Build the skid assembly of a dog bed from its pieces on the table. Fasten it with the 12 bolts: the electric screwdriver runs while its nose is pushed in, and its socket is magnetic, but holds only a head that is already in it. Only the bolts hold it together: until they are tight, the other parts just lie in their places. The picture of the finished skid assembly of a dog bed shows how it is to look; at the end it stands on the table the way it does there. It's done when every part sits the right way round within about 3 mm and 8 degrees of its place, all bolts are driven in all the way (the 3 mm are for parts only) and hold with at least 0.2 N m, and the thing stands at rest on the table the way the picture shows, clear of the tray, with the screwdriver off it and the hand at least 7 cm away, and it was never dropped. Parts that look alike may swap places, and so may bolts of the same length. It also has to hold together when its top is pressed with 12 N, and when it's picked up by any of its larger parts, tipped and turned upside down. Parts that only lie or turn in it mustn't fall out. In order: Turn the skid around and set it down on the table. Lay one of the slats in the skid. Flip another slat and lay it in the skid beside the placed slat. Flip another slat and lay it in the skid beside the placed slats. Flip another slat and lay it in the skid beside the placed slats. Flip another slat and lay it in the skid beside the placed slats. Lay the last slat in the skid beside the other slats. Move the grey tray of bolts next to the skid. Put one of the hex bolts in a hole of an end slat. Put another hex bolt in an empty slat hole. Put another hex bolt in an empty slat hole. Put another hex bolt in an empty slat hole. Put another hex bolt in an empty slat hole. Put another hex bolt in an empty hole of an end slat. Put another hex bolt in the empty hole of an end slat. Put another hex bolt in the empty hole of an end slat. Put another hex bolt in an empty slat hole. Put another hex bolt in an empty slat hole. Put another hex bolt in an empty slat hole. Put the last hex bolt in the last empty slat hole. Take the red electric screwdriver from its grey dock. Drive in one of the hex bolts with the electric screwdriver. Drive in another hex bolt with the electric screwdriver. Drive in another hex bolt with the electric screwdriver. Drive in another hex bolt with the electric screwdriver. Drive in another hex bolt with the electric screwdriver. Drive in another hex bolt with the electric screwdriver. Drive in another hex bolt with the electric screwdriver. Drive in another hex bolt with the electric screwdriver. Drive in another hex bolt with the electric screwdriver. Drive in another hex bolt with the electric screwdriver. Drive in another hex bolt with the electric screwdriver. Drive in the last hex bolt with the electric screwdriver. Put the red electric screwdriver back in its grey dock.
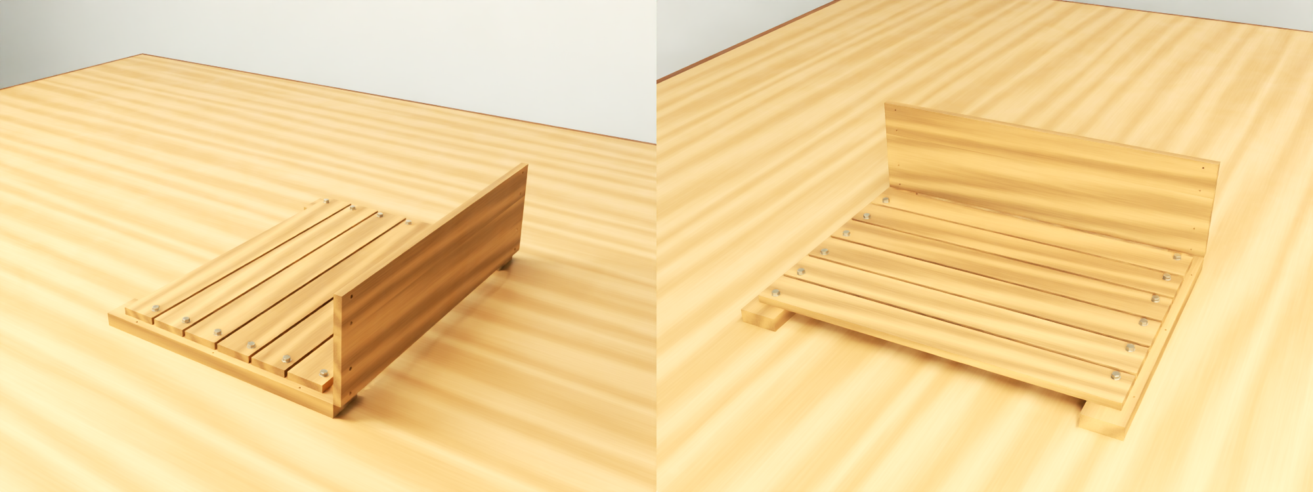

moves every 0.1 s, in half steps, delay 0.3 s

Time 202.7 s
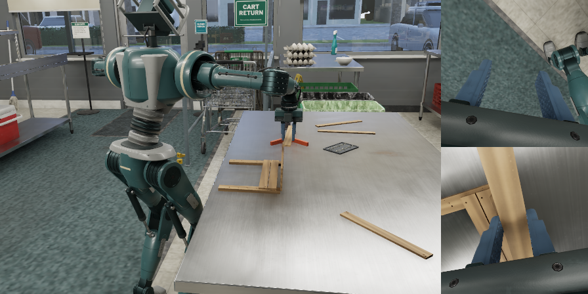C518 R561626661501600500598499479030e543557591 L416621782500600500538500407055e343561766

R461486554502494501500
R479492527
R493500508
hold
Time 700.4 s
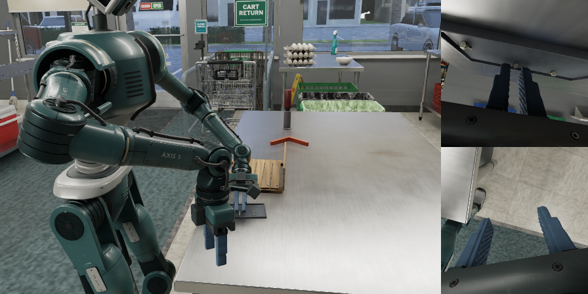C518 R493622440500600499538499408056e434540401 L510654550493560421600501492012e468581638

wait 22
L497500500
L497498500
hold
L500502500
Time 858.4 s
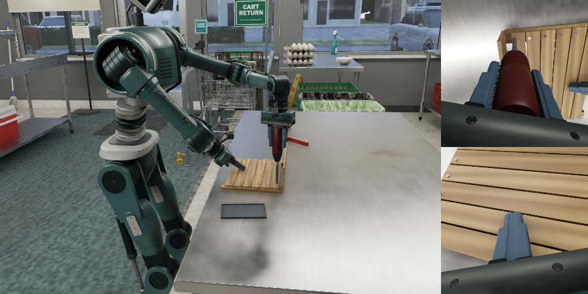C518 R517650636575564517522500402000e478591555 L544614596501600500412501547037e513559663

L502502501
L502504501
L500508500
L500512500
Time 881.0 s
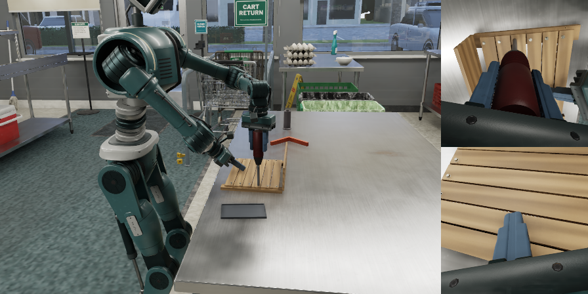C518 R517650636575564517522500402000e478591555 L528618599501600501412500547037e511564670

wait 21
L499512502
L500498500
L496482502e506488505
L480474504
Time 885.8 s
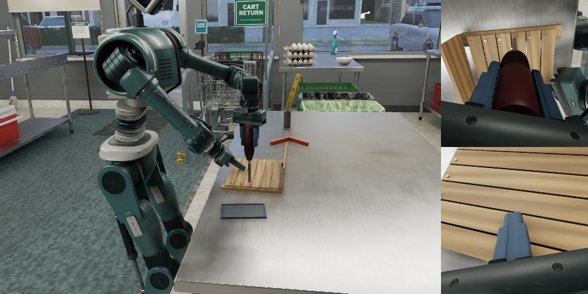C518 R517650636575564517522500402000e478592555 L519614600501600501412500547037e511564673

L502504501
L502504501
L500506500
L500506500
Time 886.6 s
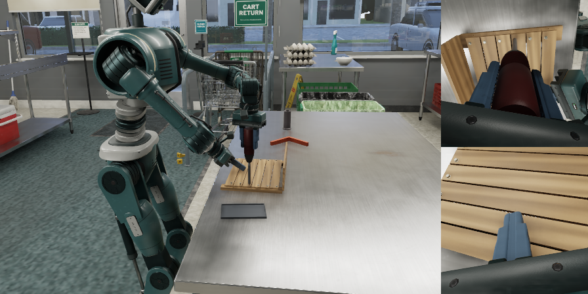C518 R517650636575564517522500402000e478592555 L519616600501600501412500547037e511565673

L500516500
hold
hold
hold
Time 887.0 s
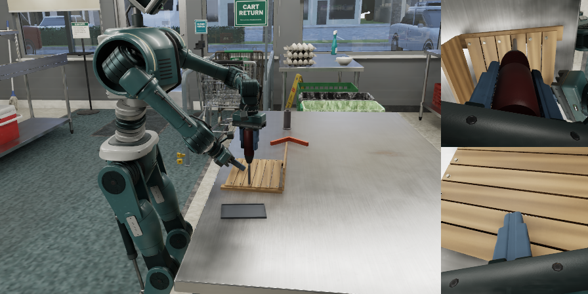C518 R517650636575564517522500402000e478592555 L519617600501600501412500547037e510565673

L502516501
hold
L502516501
hold
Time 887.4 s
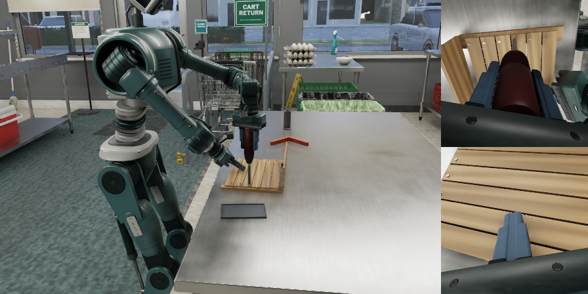C518 R517650636575564517522500402000e478592555 L519617600501600501412500547037e510565673

hold
hold
L499516502
hold
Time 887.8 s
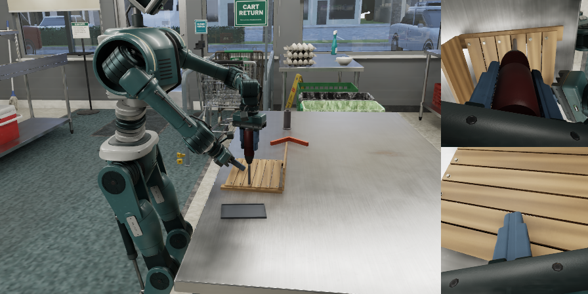C518 R517650636575564517522500402000e478592555 L520617600500600501412500547037e510565673

hold
hold
hold
hold
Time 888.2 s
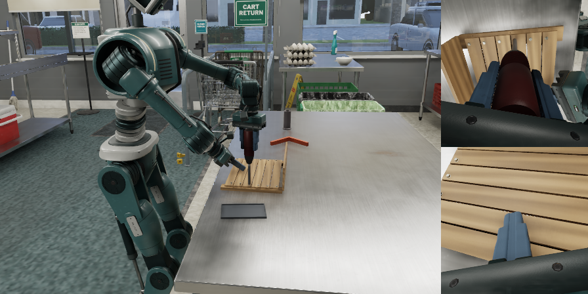C518 R517650636575564517522500402000e478592555 L519617600501600501412500547037e510565673

L500516500
hold
hold
hold
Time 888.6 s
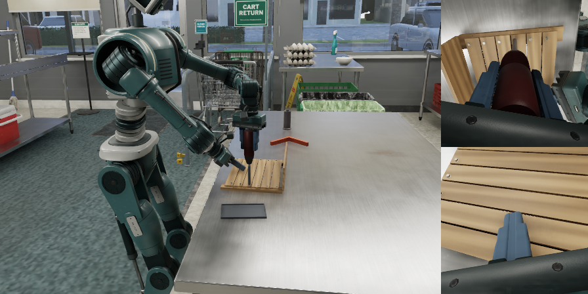C518 R517650636575564517522500402000e478592555 L519617600501600501412500547037e510565673

hold
hold
hold
hold
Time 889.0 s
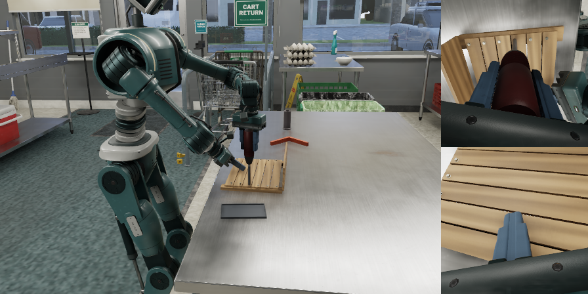C518 R517650636575564517522500402000e478592555 L519617600501600501412500547037e510565673

hold
L502514501
hold
hold
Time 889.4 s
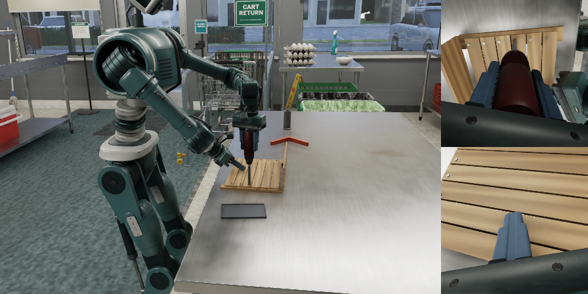C518 R517650636575564517522500402000e478592555 L519618600501600501412500547037e510565673

hold
L500514500
hold
hold
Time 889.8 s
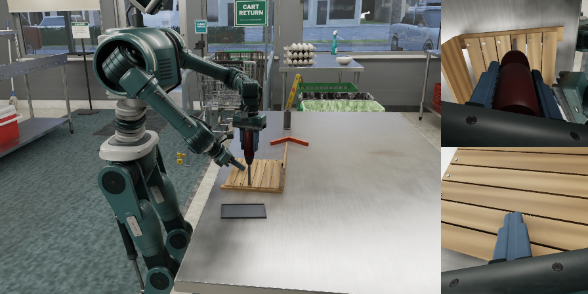C518 R517650636575564517522500402000e478592555 L519618600500600501411500546037e510565673

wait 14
L502500501
L500482503
L488474505
L469474508
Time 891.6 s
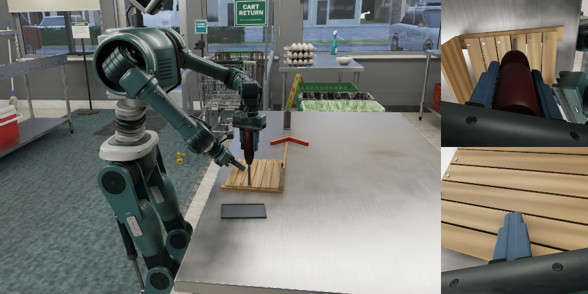C518 R517650636575564517522500402000e478592555 L519617600501600501412500547037e510565673

L464486508
L468500509
L481506507
L493502502
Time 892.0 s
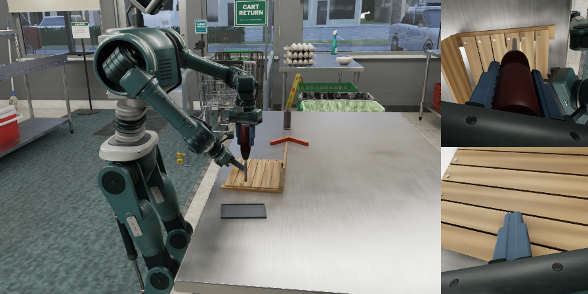C518 R517650636575564517522500402000e478592555 L514613601501600501412500547037e510564675

hold
hold
hold
hold
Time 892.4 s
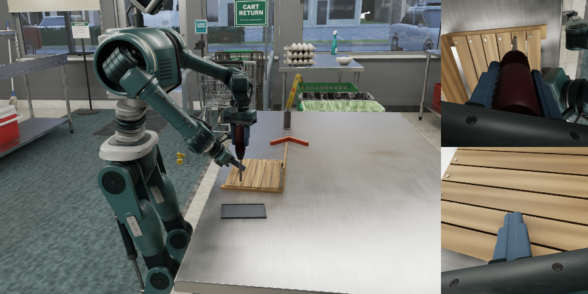C518 R517650636575564517522500402000e478592555 L511614602501600501412500547037e510565676

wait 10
L500500500
L498500499
L498502499
L500504497
L501504498
L500502500
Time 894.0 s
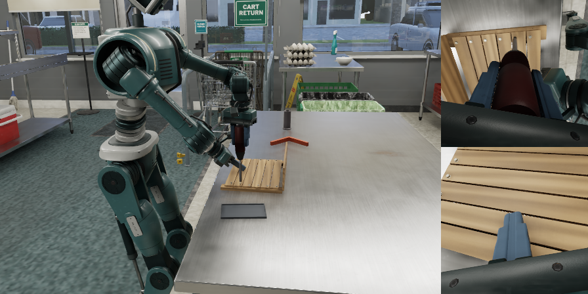C518 R517650636575564517522500402000e478592555 L511614602501600501412500547037e510566676

L500504500
L500506500
L500510500
L500514500
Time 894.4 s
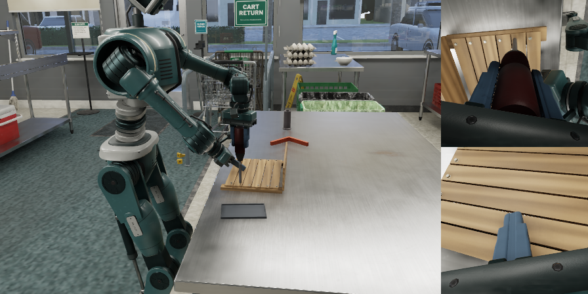C518 R517650636575564517522500402000e478592555 L511615602501600501412500547037e510566675

L500516500
L502516501
L502516501
L500516503
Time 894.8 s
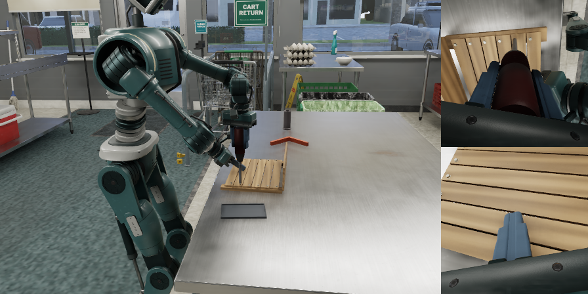C518 R517650636575564517522500402000e478592555 L511616602501600501412500547037e509567675

hold
hold
hold
L500516500
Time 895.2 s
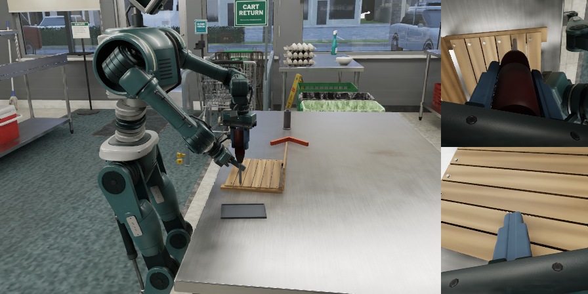C518 R517650636575564517522500402000e478592555 L511617602501600501412500547037e509567675

hold
hold
hold
hold
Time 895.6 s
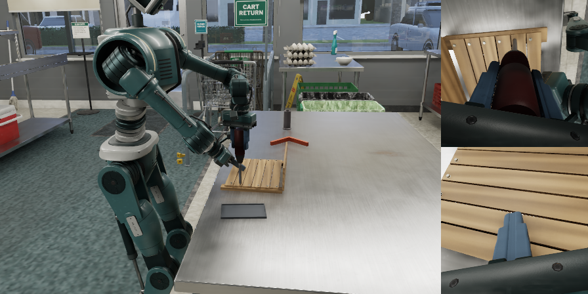C518 R517650636575564517522500402000e478592555 L511617601501600501412500547037e509567675

hold
hold
L500516503
hold
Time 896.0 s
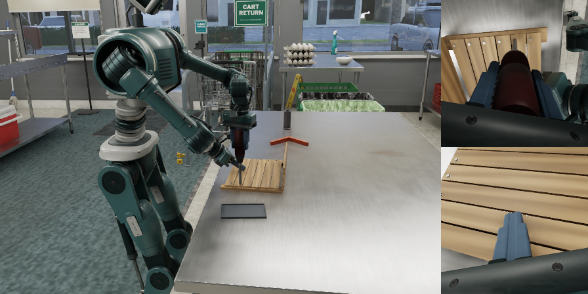C518 R517650636575564517522500402000e478592555 L511617601501600501412500547037e509567675

hold
hold
L502516501
hold
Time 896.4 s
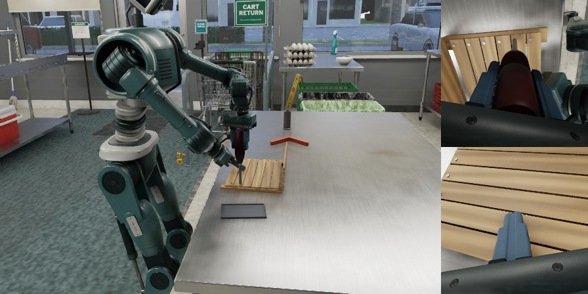C518 R517650636575564517522500402000e478592555 L511617602501600501412500547037e509567675

hold
hold
hold
hold
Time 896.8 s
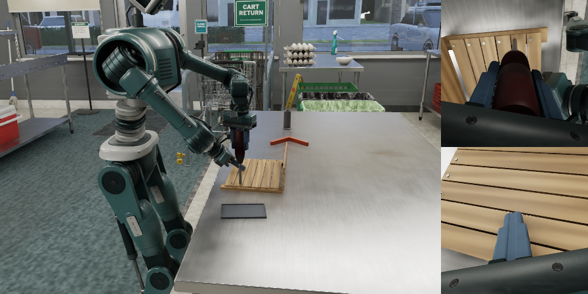C518 R517650636575564517522500402000e478592555 L511617602500600501412500547037e509567675

hold
hold
hold
hold
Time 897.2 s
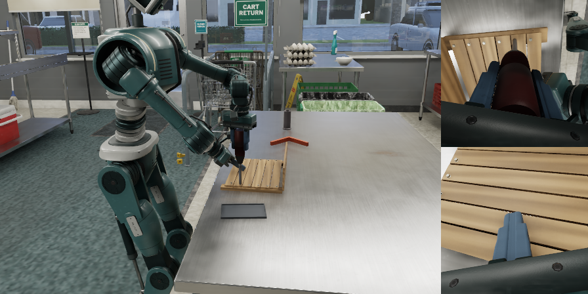C518 R517650636575564517522500402000e478592555 L511617602500600501412500547037e509567675

L500514500
hold
hold
hold
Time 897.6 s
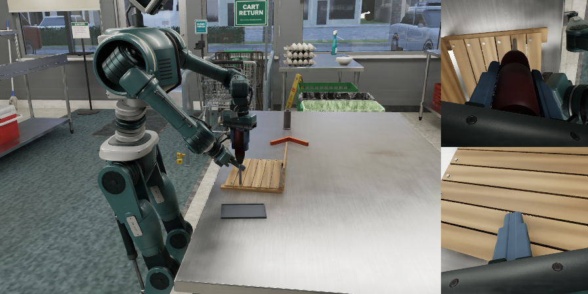C518 R517650636575564517522500402000e478592555 L511618602500600501412500547037e509567675

L502514501
hold
hold
L499516502
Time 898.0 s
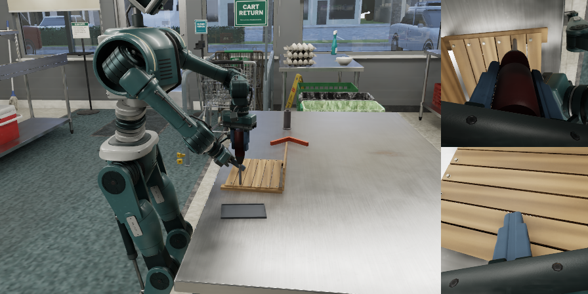C518 R517650636575564517522500402000e478592555 L511618601501600501412500547037e509567675

hold
L502516501
L502516501
hold
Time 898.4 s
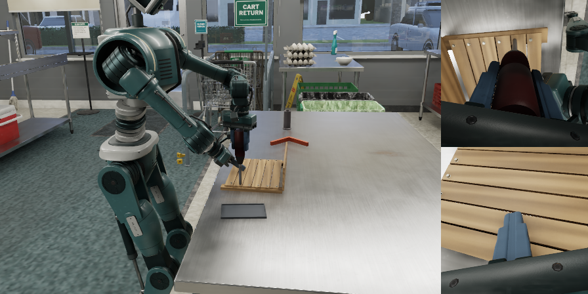C518 R517650636575564517522500402000e478592555 L511618602501600501412500547037e509567675

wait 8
L500514500
L500500500
L497482500
L482474506
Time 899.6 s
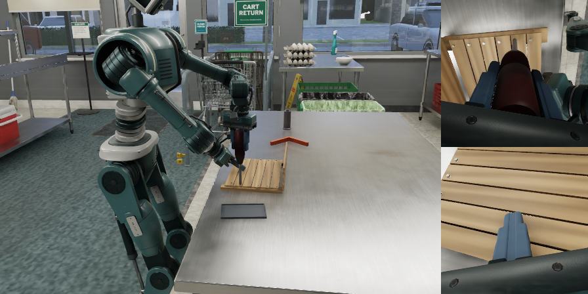C518 R517650636575564517522500402000e478592555 L511618602501600501412500547037e509567675

L467472511
L465486510
L471502506
L483506504
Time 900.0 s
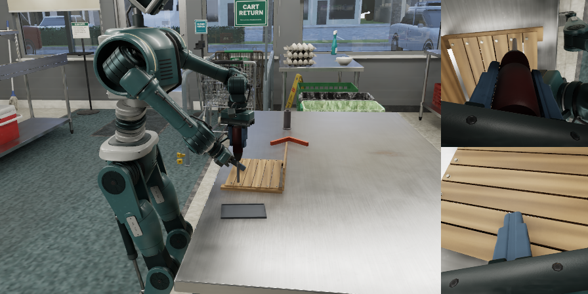C518 R517650636575564517522500402000e478592555 L507613603501600501412500547037e509566676

hold
hold
hold
hold
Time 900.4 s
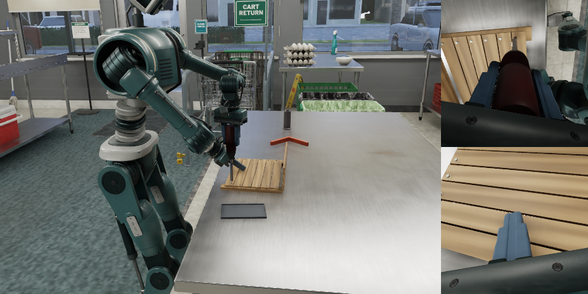C518 R517650636575564517522500402000e478592555 L503614604501600501412500547037e509567677

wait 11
L498500499
L498500496
L498502496
L498502499
L500504500
L500504500
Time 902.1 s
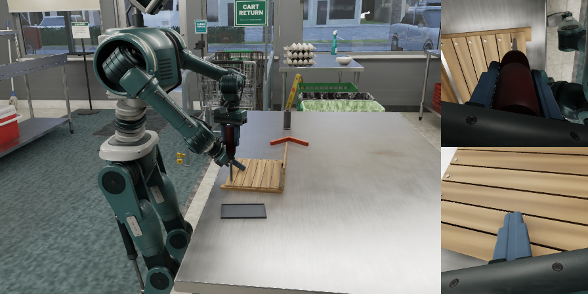C518 R517650636575564517522500402000e478592555 L503614603501600501412500547037e509567676

L500504500
L500504500
L502506501
L502510501
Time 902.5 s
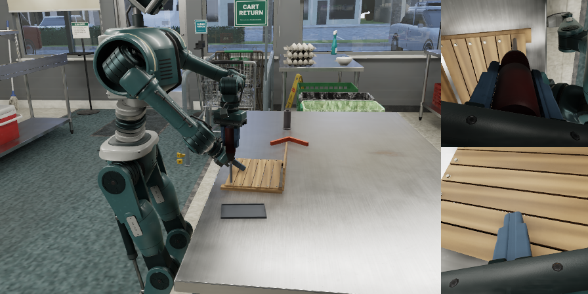C518 R517650636575564517522500402000e478592555 L503615603501600501412500547037e509568676

L502514501
L500518500
L502518501
L502518501
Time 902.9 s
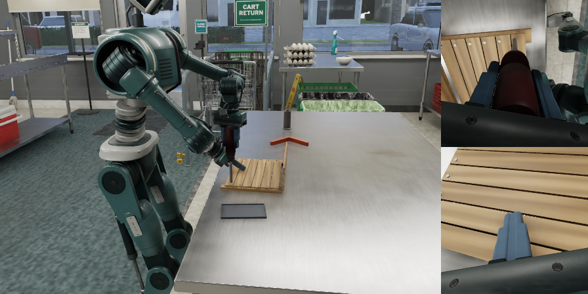C518 R517650636575564517522500402000e478592555 L503616603501600501412500547037e508568676

L500518500
hold
hold
L500514503
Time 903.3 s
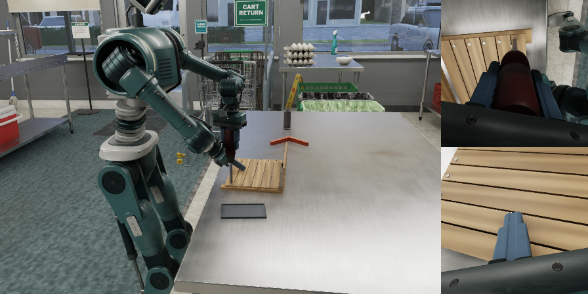C518 R517650636575564517522500402000e478592555 L503617603501600501412500547037e508569676

hold
hold
L500514500
L499516502
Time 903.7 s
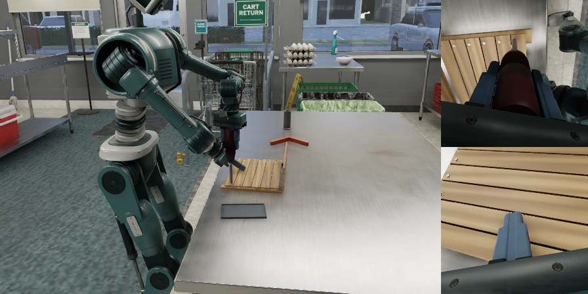C518 R517650636575564517522500402000e478592555 L503617603501600501412500547037e508569676

hold
hold
hold
L500514500
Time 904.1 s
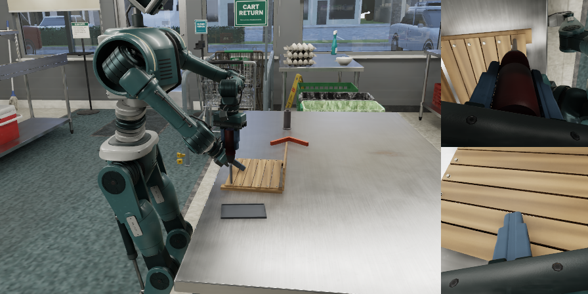C518 R517650636575564517522500402000e478592555 L502617603501600501412501547037e508569676

hold
L500516500
hold
hold
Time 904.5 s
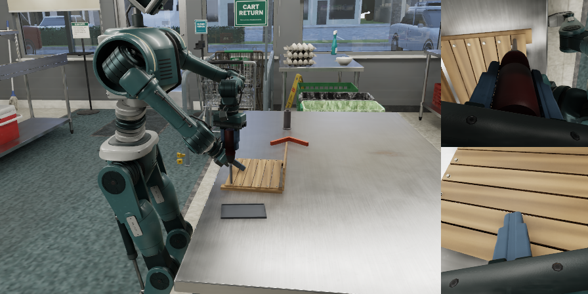C518 R517650636575564517522500402000e478592555 L502617603501600501412501547037e508569676

hold
hold
hold
hold
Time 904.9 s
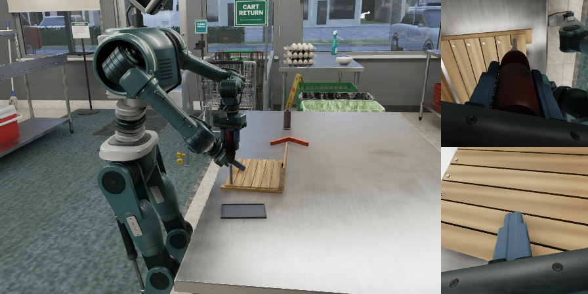C518 R517650636575564517522500402000e478592555 L503617603501600501412500547037e508569676

hold
hold
hold
hold
